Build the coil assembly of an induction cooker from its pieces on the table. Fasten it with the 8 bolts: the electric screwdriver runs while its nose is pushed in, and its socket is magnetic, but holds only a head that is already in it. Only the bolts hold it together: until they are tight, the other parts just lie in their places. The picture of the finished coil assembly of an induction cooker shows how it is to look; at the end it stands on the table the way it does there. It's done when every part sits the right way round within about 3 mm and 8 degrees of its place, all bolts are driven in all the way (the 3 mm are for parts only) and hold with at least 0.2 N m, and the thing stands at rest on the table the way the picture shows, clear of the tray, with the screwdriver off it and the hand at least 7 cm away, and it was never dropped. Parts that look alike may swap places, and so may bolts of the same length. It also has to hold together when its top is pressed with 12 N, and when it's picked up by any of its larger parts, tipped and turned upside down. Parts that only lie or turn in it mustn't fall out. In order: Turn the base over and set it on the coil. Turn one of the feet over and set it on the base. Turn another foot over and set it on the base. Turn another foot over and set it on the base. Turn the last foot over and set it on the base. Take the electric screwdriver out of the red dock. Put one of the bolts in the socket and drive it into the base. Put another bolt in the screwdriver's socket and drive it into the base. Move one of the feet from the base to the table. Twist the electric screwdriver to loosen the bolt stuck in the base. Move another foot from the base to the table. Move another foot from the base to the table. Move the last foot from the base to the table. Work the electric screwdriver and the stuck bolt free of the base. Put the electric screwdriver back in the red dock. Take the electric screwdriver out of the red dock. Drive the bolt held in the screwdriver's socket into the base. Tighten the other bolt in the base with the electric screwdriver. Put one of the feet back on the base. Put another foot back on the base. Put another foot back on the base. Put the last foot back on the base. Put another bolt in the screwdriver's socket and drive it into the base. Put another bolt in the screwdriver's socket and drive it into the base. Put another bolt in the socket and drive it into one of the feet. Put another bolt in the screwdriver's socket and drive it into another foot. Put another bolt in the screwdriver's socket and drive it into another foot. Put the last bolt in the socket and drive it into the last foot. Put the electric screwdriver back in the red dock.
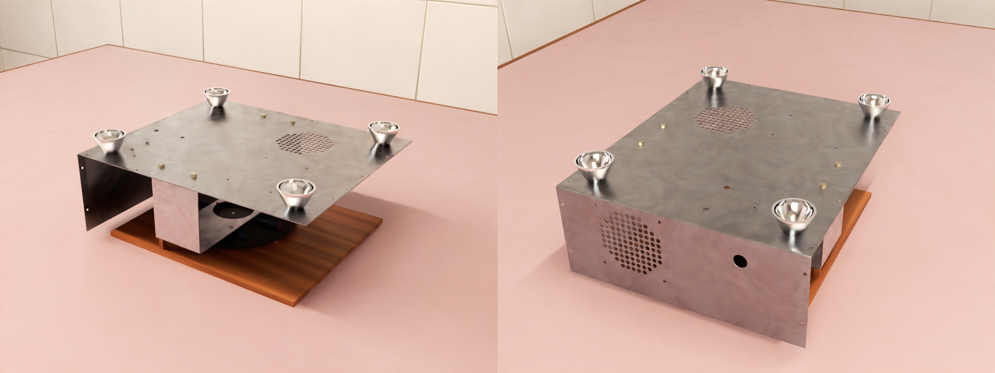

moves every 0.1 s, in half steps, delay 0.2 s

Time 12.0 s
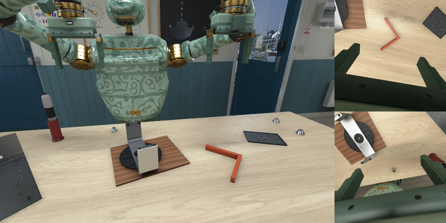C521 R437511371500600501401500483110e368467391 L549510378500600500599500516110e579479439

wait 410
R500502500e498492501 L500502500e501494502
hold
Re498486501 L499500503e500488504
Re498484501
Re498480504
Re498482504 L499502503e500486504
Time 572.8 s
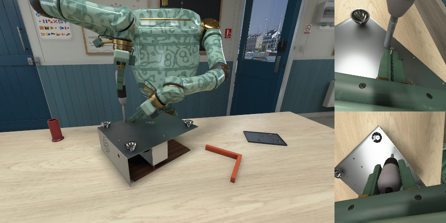C521 R457531392482598496475500597031e398459407 L465564393424562521527500596002e559524430

R501478502
hold
hold
hold
Re498500501
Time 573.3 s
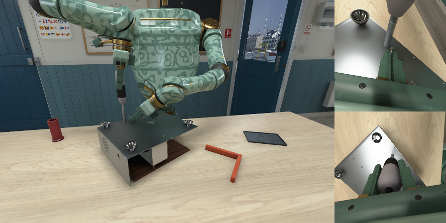C521 R457531391482598496475500597031e398459407 L464564393424562521527500596002e559524430

hold
hold
hold
L504520502
hold
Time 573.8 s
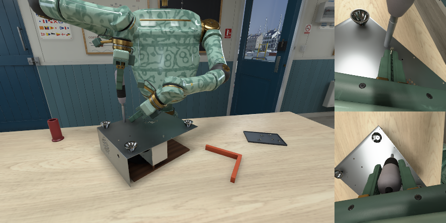C521 R457531391482598496475500597031e398460407 L464564393424561521527500596002e560524430

hold
hold
hold
hold
hold
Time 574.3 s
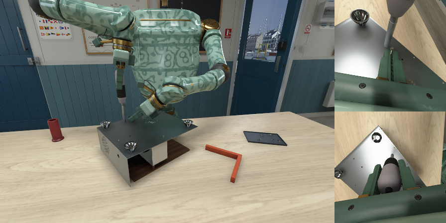C521 R457531391482598496475500597031e398460407 L464564393424562521527500596002e560524430

hold
hold
hold
hold
hold
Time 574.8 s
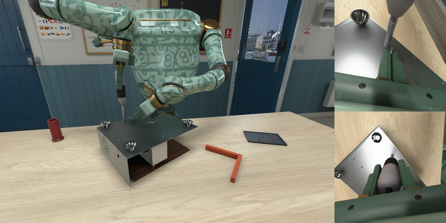C521 R457531391482598496475500597031e398460407 L464564393424562521527500596002e560524430

hold
hold
hold
hold
hold
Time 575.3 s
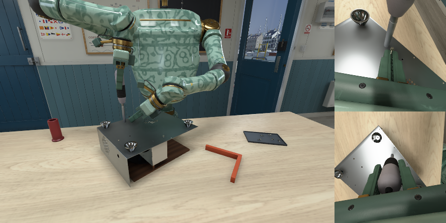C521 R457531391482598496475500597031e398460407 L464564393424562521527500596002e560524430

hold
hold
hold
hold
hold
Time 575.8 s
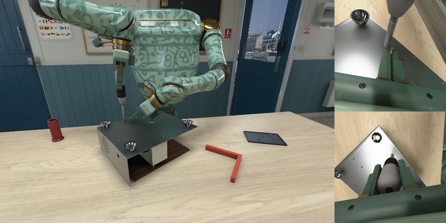C521 R457531391482598496475500597031e398460407 L464564393424561521527500596002e560524430

hold
hold
hold
hold
hold
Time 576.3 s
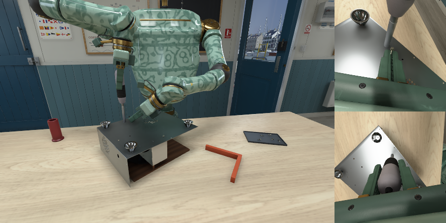C521 R457531391482598496475500597031e398460407 L464564393424561521527500596002e560524430

hold
hold
hold
hold
hold
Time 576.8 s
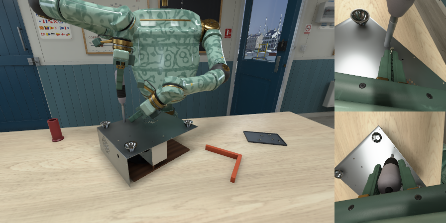C521 R457531391482598496475500597031e398460407 L464564393424561521527500596002e560524430

hold
hold
R502482503
R502484503
R504486502
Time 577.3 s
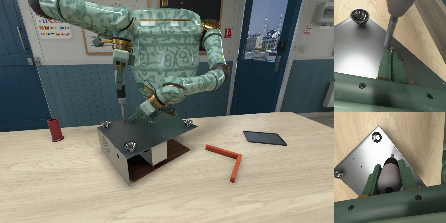C521 R457531391482598496475500597031e398460407 L464564393424562521527500596002e560524430

R504486502
R504488502
R503490501
hold
hold
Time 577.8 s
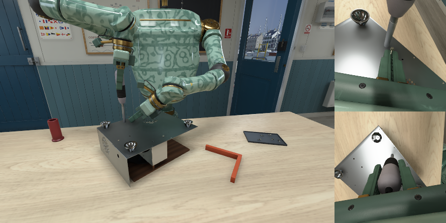C521 R457531391482598495475500597031e398460407 L464564393424562521526500596002e559524430

hold
hold
hold
hold
hold
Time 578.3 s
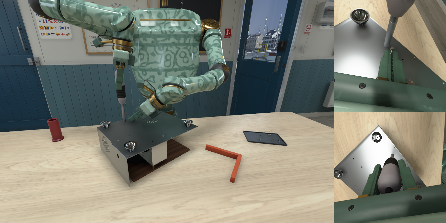C521 R457531391482598496475500597031e398460407 L464564393424562521526500596002e559524430

hold
hold
hold
hold
L505522501
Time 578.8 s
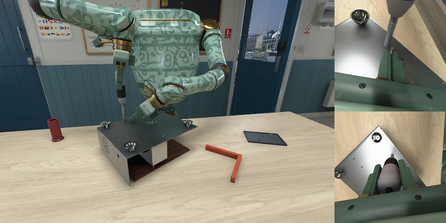C521 R457531391482598495475500597031e398460407 L464564393424562521526500596002e559524430

L505526501
L505530501
hold
L505532501
hold
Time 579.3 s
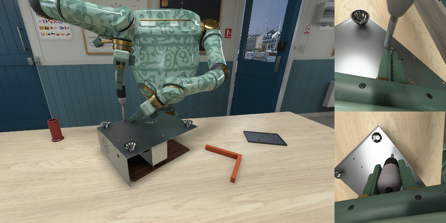C521 R457531391482598495475500597031e398460407 L464564393423561521527500596002e559524430

hold
hold
hold
hold
hold
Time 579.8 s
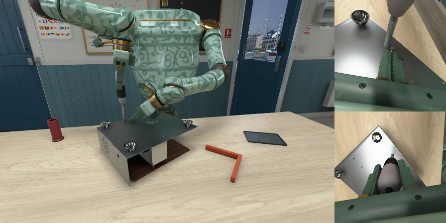C521 R457531391482598495475500597031e398460407 L464564393423561521527500596002e559524430

hold
hold
hold
hold
hold
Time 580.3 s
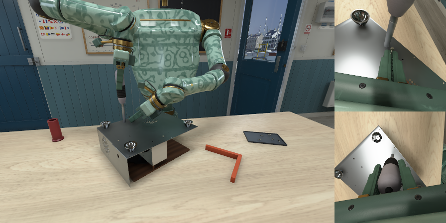C521 R457531391482598495475500597031e398460407 L464564393423561521527500596002e559524430

hold
hold
hold
hold
hold
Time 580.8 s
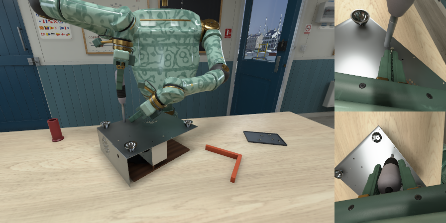C521 R457531391482598495475500597031e398460407 L464564393423561521527500596002e559524430

hold
hold
R504490500
hold
hold
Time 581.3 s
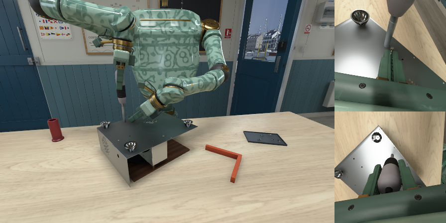C521 R457531391482598496475500597031e398460406 L464564393423561521527500596002e559524430

R506490499
hold
hold
hold
hold
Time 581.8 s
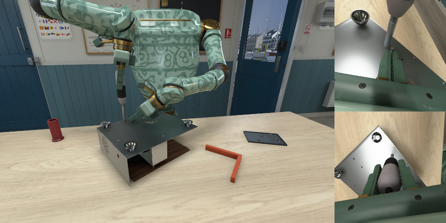C521 R457531391481598495476500597031e398460406 L464564393423561521527500596002e559524430

hold
hold
hold
hold
hold
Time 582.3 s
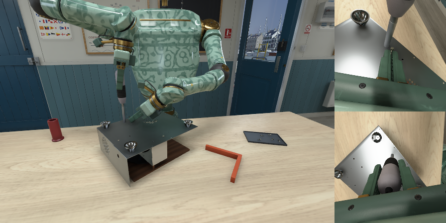C521 R457531391481598495476500597031e398460406 L464564393423561521527500596002e559524430

hold
hold
hold
hold
hold
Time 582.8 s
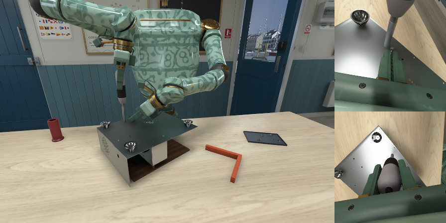C521 R457531391481598495476500597031e398460406 L464564393423561521527500596002e559524430

hold
hold
hold
hold
hold
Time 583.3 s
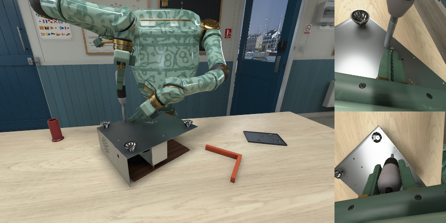C521 R457531391481598495476500597031e398460406 L464564393423561521527500596002e559524430

hold
hold
hold
hold
hold
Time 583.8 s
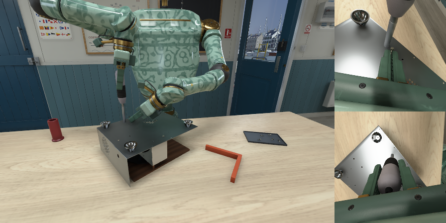C521 R457531391481598496475500597031e398460406 L464564393423561521527500596002e559524430

hold
hold
hold
hold
hold
